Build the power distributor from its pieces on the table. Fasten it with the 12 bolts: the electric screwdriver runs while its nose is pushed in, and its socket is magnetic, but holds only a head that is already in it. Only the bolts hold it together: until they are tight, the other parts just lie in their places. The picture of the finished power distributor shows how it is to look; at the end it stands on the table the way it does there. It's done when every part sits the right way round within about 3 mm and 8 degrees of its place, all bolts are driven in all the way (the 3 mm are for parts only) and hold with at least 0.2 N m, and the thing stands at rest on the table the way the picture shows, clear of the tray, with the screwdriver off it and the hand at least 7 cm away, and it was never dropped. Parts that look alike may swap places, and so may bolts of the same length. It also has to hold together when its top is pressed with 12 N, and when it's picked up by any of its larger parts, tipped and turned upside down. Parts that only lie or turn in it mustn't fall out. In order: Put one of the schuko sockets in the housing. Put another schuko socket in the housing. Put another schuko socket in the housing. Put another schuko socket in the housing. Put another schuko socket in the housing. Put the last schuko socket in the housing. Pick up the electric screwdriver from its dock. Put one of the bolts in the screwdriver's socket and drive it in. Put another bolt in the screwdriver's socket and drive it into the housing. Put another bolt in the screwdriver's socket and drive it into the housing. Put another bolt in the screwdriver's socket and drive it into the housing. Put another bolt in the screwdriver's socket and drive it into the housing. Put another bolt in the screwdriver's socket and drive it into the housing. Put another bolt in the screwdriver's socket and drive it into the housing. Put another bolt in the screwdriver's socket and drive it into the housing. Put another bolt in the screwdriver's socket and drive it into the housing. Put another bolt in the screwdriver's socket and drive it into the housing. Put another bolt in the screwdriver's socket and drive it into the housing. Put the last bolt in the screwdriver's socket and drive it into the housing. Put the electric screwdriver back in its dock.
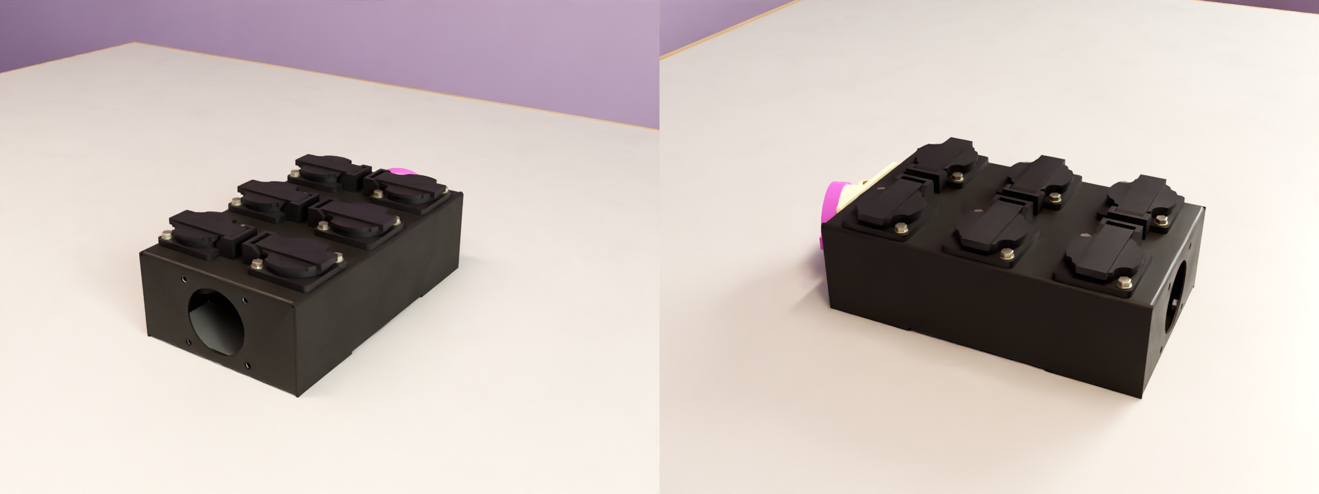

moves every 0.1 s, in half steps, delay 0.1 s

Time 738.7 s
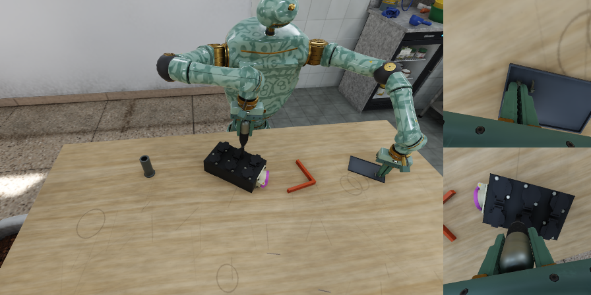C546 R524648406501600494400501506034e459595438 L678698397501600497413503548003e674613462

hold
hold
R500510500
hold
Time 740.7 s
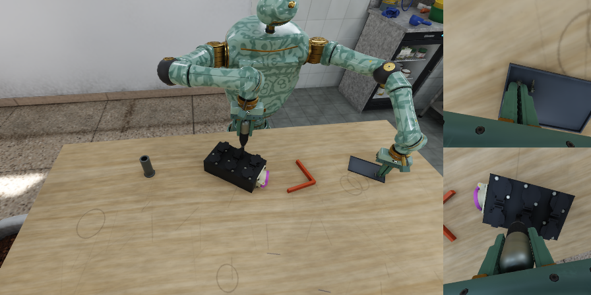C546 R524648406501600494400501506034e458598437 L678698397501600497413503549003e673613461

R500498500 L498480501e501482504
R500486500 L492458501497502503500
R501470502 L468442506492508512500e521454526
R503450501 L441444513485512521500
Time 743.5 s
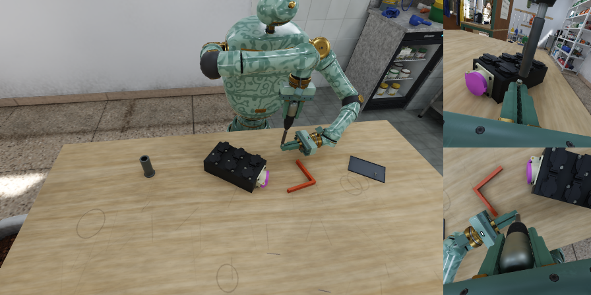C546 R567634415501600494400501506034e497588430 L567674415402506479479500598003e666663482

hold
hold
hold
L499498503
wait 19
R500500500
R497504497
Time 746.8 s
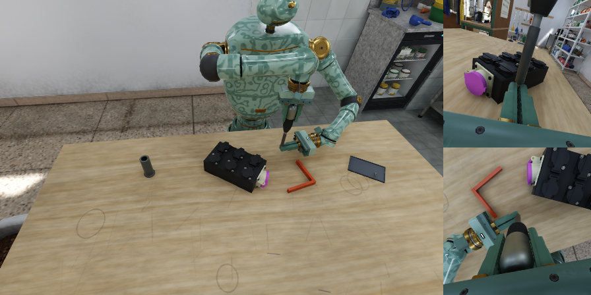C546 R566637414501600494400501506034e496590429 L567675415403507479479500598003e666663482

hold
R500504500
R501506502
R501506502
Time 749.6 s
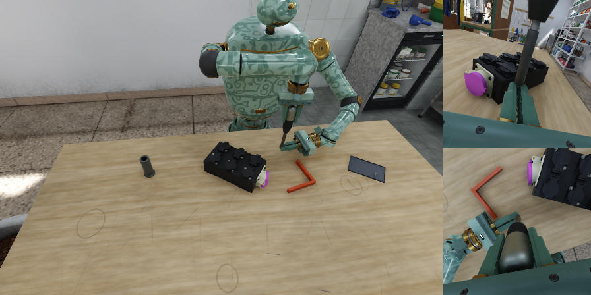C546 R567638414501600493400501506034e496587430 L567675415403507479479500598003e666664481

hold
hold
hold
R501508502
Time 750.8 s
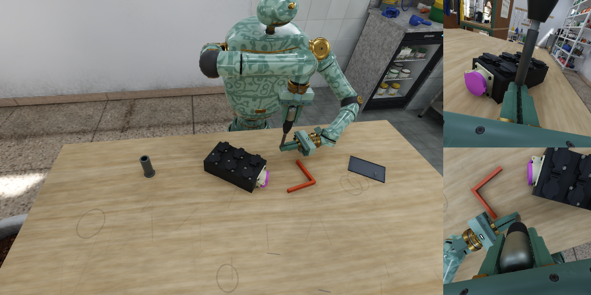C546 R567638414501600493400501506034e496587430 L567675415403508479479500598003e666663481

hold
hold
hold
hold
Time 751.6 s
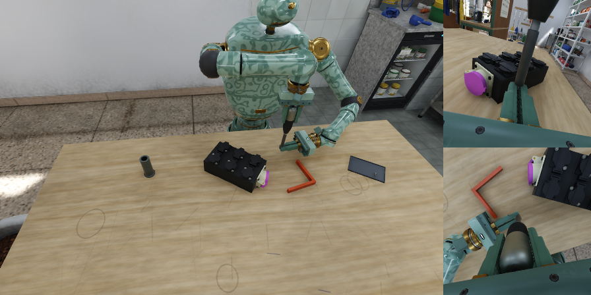C546 R567638414501600493400501506034e496587430 L567675415403508479479500598004e666663481

hold
hold
hold
hold
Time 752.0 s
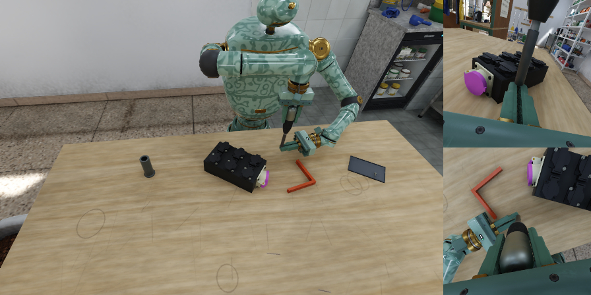C546 R567638414500600493400501506034e496587430 L567675415403507479479500598004e666663481

hold
L498494501499500503514
L498494501499500503512
hold
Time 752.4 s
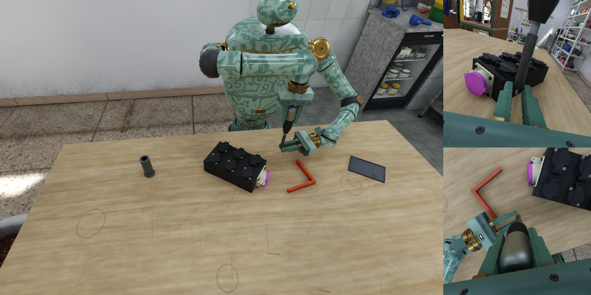C546 R567639414500600493400501506034e496588430 L567674415402507479479500598016e666663481

hold
L501502504
L515502505
L533502506
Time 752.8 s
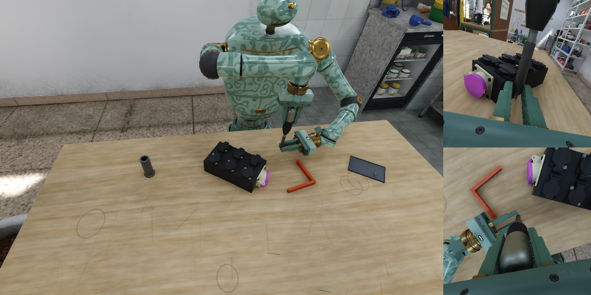C546 R566640414501600494400501506034e496588430 L568674416402506479479500598016e667664482

R492488501 L557504508495502493500
R480476499 L576506507486506486500
R458476497 L585508499472512472500
R432486492 L586512490460516460500
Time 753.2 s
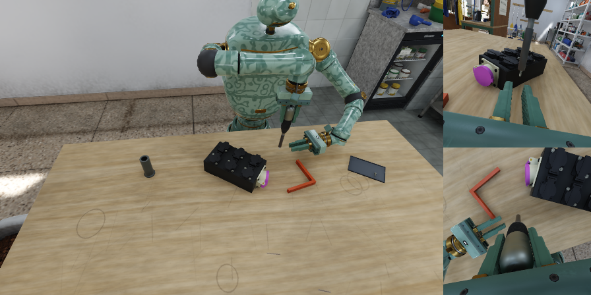C546 R562636413501600494400501506034e492586431 L583676416403515482483512598016e674658486

R416494488 L589512480452520450500
R411496488 L591514475448522445500
R419498491 L596514475448526445500
R431502493 L596512477452530448496
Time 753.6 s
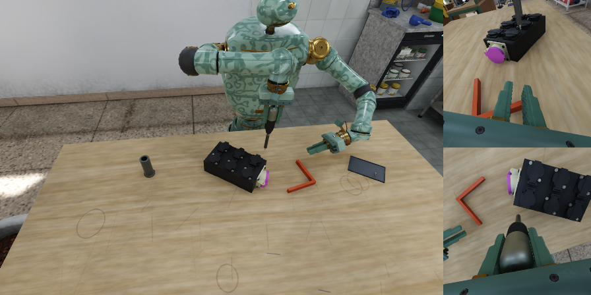C546 R545636411501600494400501506034e476587433 L603678411411544486510548587016e680648485

R451510496 L596512477454536449500
R473518498 L596512477459542450500
R489522500 L598512476462546448500
R496520501 L598510476464548447500
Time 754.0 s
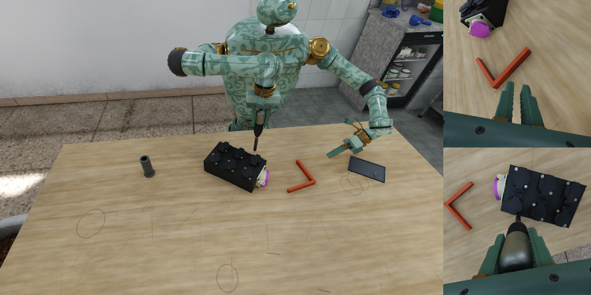C546 R537641410501600494400501506034e469589435 L626681405432573492558560556012e681642481

R499510503 L594508476468550450500
L590506477473550453503
R501498502 L587506481481550456500
L583506482486550460495
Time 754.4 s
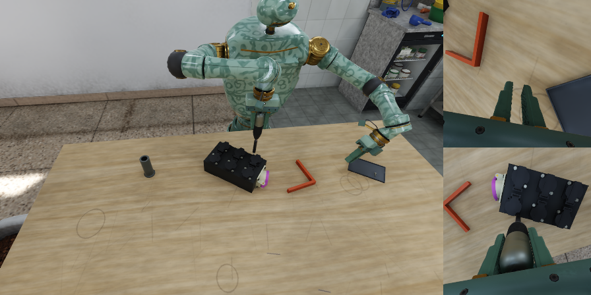C546 R537642410500600494400501506034e469590434 L643682401454589497586545523015e679637475

L579506482490550463500
L577506483492550462500
L577504483493550462500
L577502483494548464500
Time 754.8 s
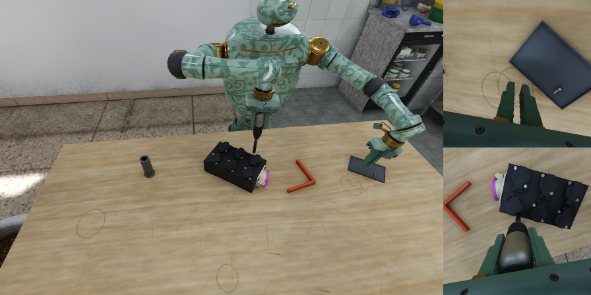C546 R537642410500600494400501506034e469590434 L659683397479598504597521486009e676635469

L565510485495542470500
L549522489497532475500
L531534492498520484500
L516540496498512490500
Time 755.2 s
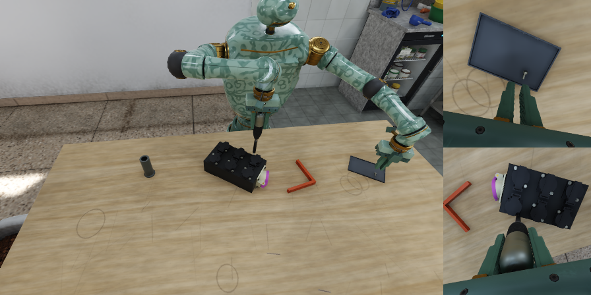C546 R537642410500600494400501506034e469590434 L670687395497600504593505463009e674636467

L507538497
L502534499
L498522501
L499508503
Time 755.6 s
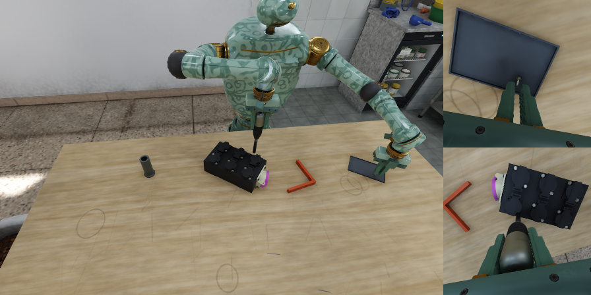C546 R537642410500600494400501506034e469590434 L671694394499600504592503461009e672639467

hold
hold
hold
hold
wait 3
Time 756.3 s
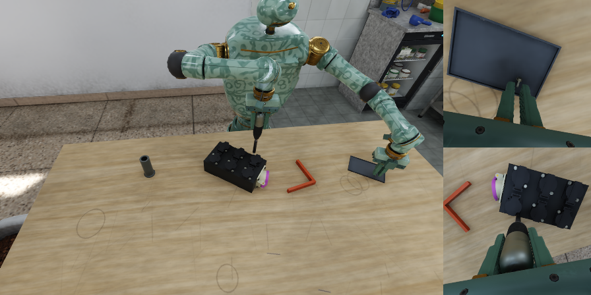C546 R537642410500600494400501506034e469590434 L671695394499600504592502461009e672639467

hold
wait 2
L500500500500504500500
L499502498498514501500
L497504499497520499500
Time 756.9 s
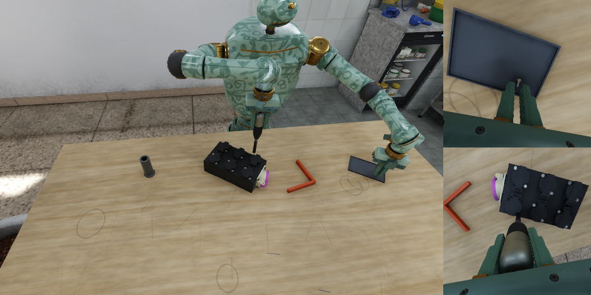C546 R537642410500600494400501506034e469590434 L671695394499600503590502457009e672639467

L498510501499514498500
L500512500
L500514500
L500514500
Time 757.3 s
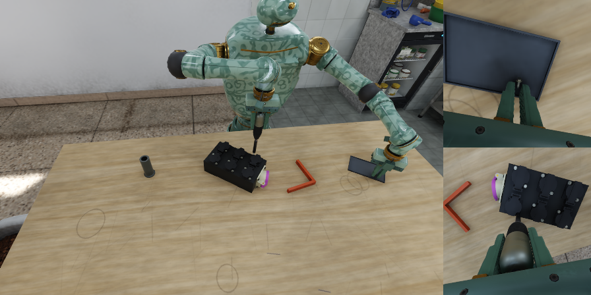C546 R537642410500600494400501506034e469590434 L671698394500600503587502451009e672640467

L501514502
L501512502
hold
L499510503
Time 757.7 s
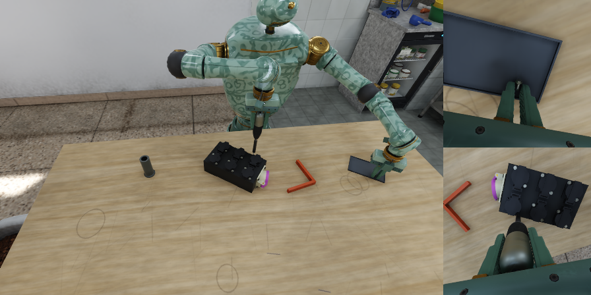C546 R537642410501600494400501506034e469590434 L671698394500600503587502452009e671641467

hold
hold
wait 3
L501510502500500500497
hold
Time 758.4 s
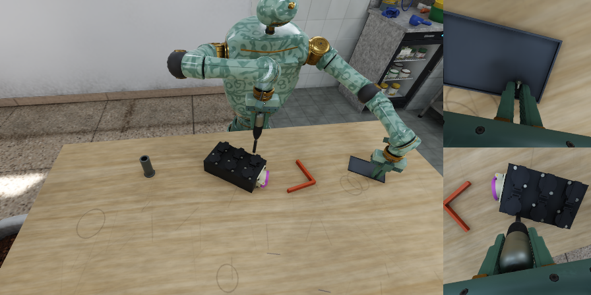C546 R537642410501600494400501506034e469590434 L671698394500600503587502452009e671641467

hold
L500510500500500500497
hold
hold
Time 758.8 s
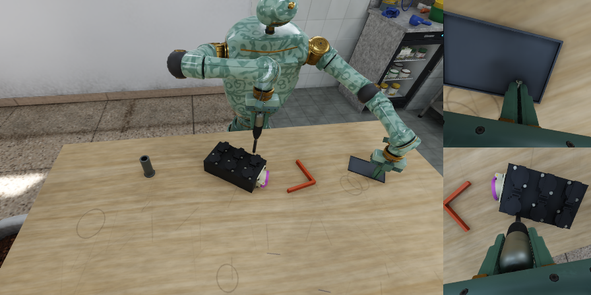C546 R537642410501600494400501506034e469590434 L671698394499600503587502452002e671641467

hold
hold
L503510501500500500506
hold
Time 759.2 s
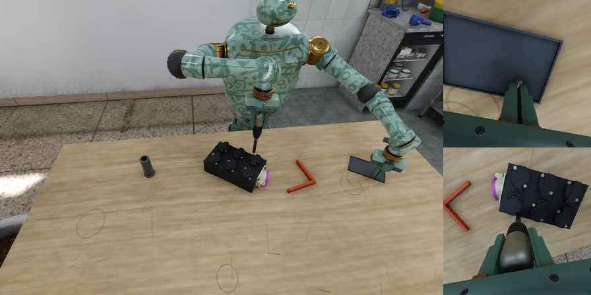C546 R537642410501600494400501506034e469590434 L671698394499600503587502452002e671641467

hold
hold
hold
hold
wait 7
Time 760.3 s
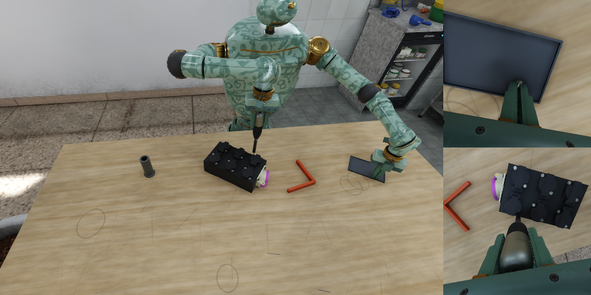C546 R537642410501600494400501506034e469590434 L671698394499600503587502452003e671641467

hold
hold
hold
hold
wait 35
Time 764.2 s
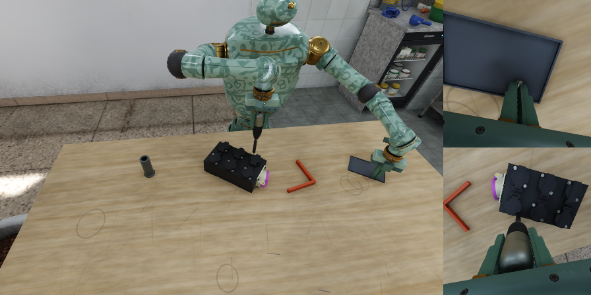C546 R537642410501600494400501506034e469590434 L671698394499600503587502452003e671641467

R501498497
R502502495
R502506495
R503508497
R502510499
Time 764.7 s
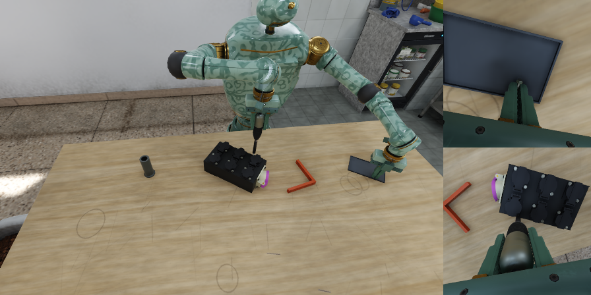C546 R537643409501600494400501506034e469591434 L671698394499600503587502452003e671641467

R500510500
R500510500
R502510499
R502510499
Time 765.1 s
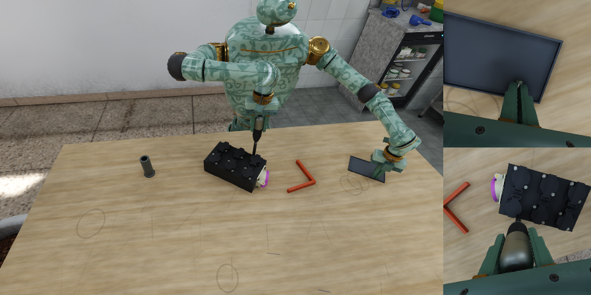C546 R537645409501600494400501506034e469592434 L671698394499600503587502452003e671641467

R502512499
hold
hold
hold
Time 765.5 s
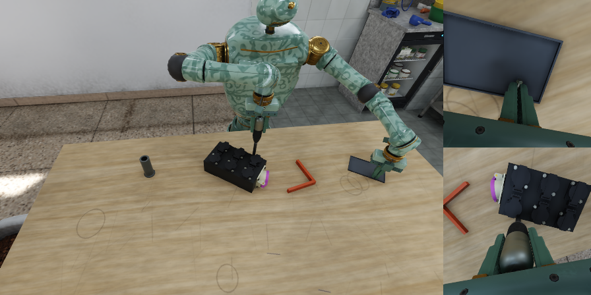C546 R537646409500600494400501506034e469592434 L671698394499600503587502452003e671641467

R500508500
R500510500
hold
hold
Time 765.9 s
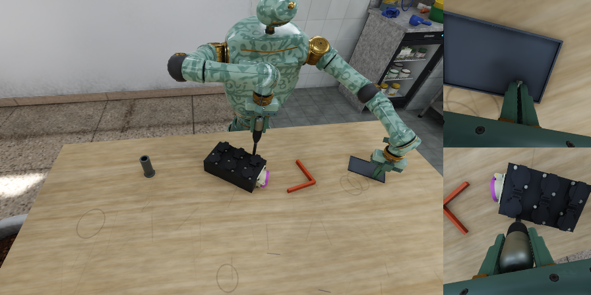C546 R537646409501600493400501506034e469593434 L671698394499600503587502452003e671641467

hold
R502510499
hold
hold
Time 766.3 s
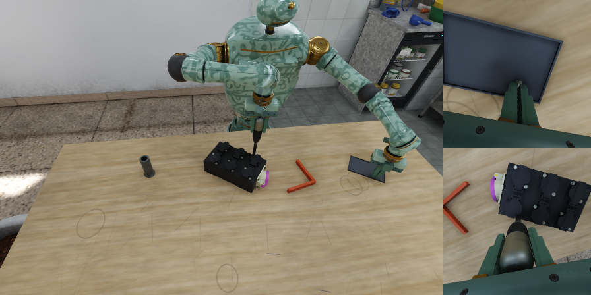C546 R537646409500600493400501506034e469593433 L671698394499600503587502452003e671641467

hold
hold
hold
R500510500
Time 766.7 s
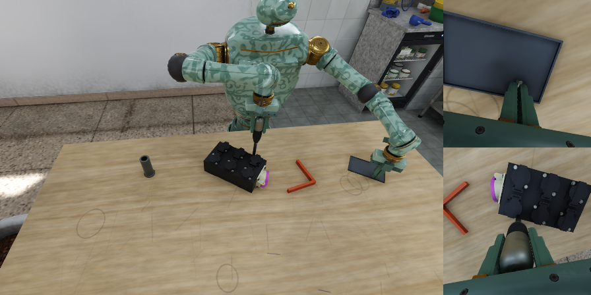C546 R537647409500600493400501506034e469593433 L671698394499600503587502452003e671641467

hold
hold
hold
R501510497
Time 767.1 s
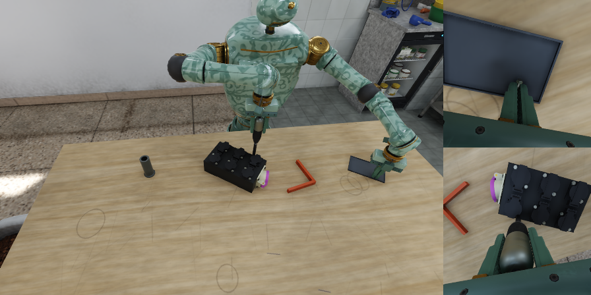C546 R537647409501600493400501506034e469593433 L671698394499600503587502452003e671641467

hold
hold
hold
R500510500
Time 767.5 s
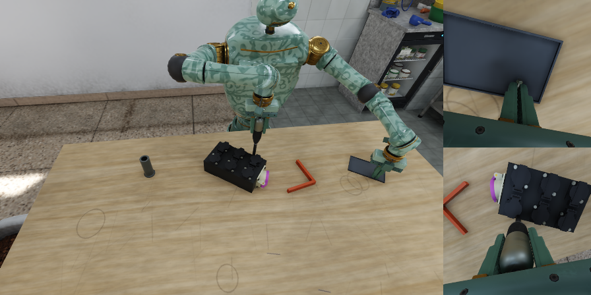C546 R537647409500600494400501506034e469593433 L671698394499600503587502452003e671641467

hold
hold
hold
hold
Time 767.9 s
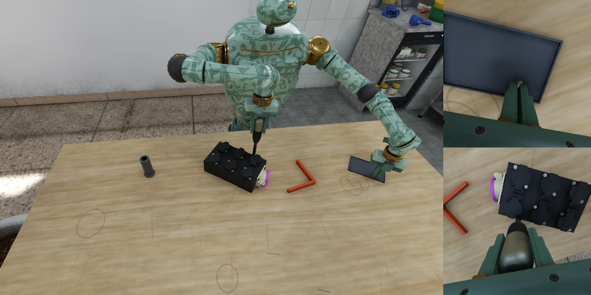C546 R537647409501600493400501506034e469593433 L671698394499600503587502452003e671641467

R502510499
hold
hold
hold
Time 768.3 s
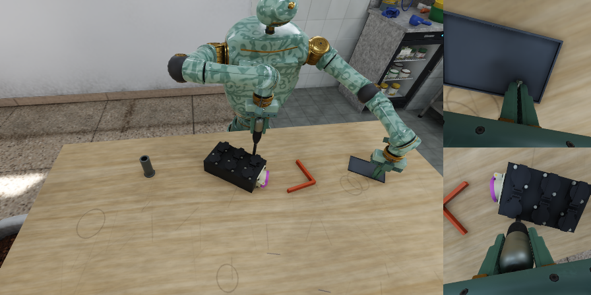C546 R538647409500600493400501506034e469593433 L671698394499600503587502452003e671641467

hold
R499510498
hold
hold
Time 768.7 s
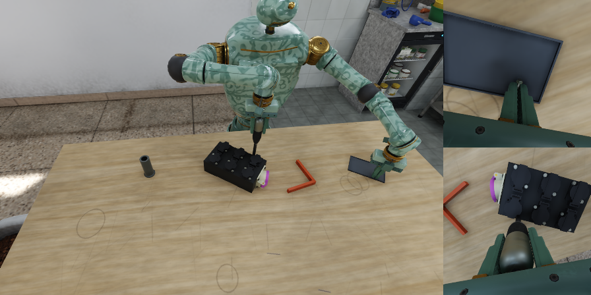C546 R537647409501600494400501506034e469593433 L671698394499600503587502452003e671641467

hold
hold
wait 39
L501508502
R502504499 L501494502
